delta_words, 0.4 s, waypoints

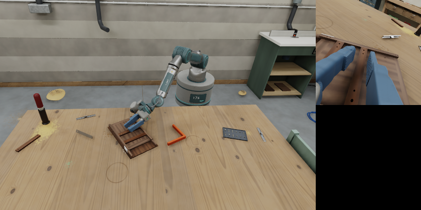R -164 838 982, -75 43 -50, -55 1 83, 31. Base. Camera 1654, 2 56 82, 100 -3 0

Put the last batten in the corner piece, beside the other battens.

R up 6 tipaway 0 B500500500
